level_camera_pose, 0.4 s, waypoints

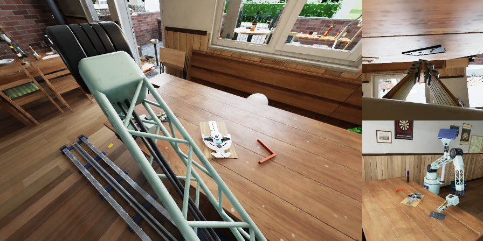R -127 630 684, 51 32 80, -80 -18 58, 6. Base. Head 32 45. Camera 1444, 0 71 71, 100 0 0
R468657421551532580420482558006 B500500500 E500500

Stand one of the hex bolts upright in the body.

R483655423562544564458449575000
